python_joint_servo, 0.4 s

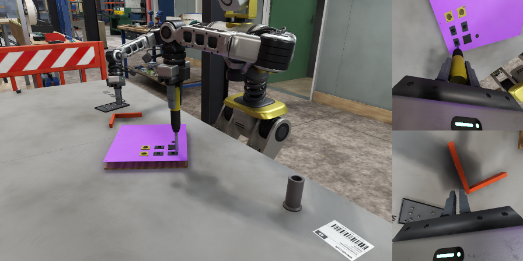R joints 74 78 -89 98 -85 70 -128, 410 -386 65, 6 20 -98, 55 81 20, 9. L joints 95 43 -85 109 -84 97 7, 412 154 207, 0 0 -100, -87 -50 0, 30. Torso joints 365. Base. Camera 836 921 485, -50 -77 -39, -84 55 0
right.servo_j([1.300, 1.358, -1.549, 1.713, -1.487, 1.215, -2.234])
right.gripper.move(0.009)
left.servo_j([1.650, 0.744, -1.478, 1.902, -1.466, 1.689, 0.116])
left.gripper.move(0.030)
torso.move(0.365)
base.move(0.000, 0.000, 0.000)

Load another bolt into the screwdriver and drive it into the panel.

right.servo_j([1.274, 1.398, -1.543, 1.589, -1.670, 1.182, -2.499])
right.gripper.move(0.019)
left.servo_j([1.649, 0.743, -1.478, 1.900, -1.464, 1.691, 0.116])
left.gripper.move(0.020)
